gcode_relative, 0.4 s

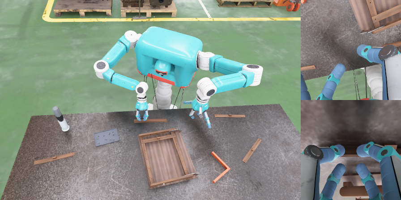R 439 6 32, 38 20 -90, 23 93 30, 27, tips 0 -20 123, 20 0 123, 0 20 123, -20 0 123. L 443 328 267, 1 -1 -100, 86 -51 1, 28, tips 0 21 123, 96 0 108, 0 -21 123, -95 0 110. Base. Camera 1127 331 1105, -61 -24 -76, -42 91 4

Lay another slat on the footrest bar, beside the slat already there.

T1 G91 G1 X3.6 Y2.1 Z-9.2
T2 G91 G1 X0.0 Y0.0 Z0.0 A0.0 B0.0 C0.0 S27.9
